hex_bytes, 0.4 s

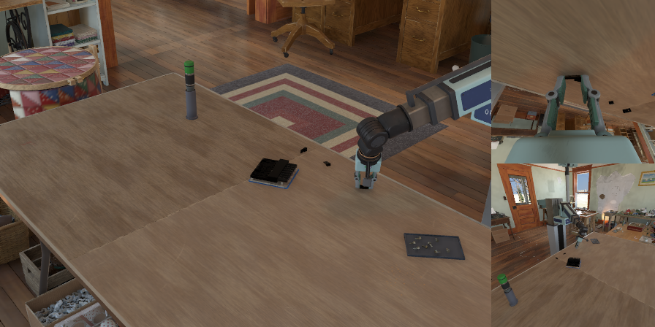R 360 1017 1622, 5 94 34, -99 0 14, 27. Base. Camera 1040, 0 50 86, 100 1 0

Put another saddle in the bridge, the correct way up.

84A7FD7EA8044D17FAC19800800800
